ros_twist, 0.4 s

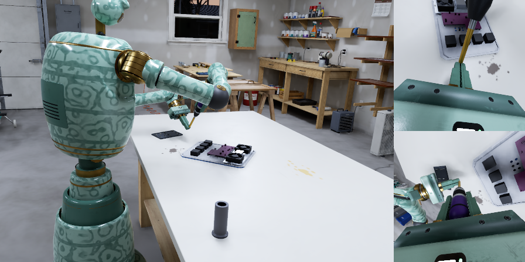R 507 -176 205, 3 51 -86, -6 -86 -51, 32. L 513 -93 85, -5 -72 -69, -100 7 0, 1. Base. Camera -716 -1223 557, 73 63 -28, 66 -75 4

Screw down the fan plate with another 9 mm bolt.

right_twist: {linear: {x: 0.000, y: -0.002, z: 0.004}, angular: {x: 0.00, y: 0.00, z: 0.00}}
right_gripper: {position: 0.000}
left_twist: {linear: {x: 0.000, y: -0.001, z: -0.001}, angular: {x: 0.00, y: 0.00, z: 0.00}}
left_gripper: {position: 0.000}
cmd_vel: {linear: {x: 0.000, y: 0.000}, angular: {z: 0.000}}
